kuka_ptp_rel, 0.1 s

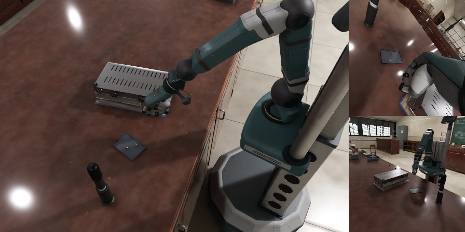R joints -37 6 122 15 0, 445 306 105, 0 0 -100, 80 60 0, 4, tips 17 32 106, 18 59 108, 7 44 69. Torso joints 446. Base. Camera 13 847 944, 34 -53 -78, -84 -53 -1

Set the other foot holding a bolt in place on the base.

PTP_REL {A1 1.48, A2 -0.68, A3 0.48, A4 0.09, A5 -0.08}
GRIP(2.8)
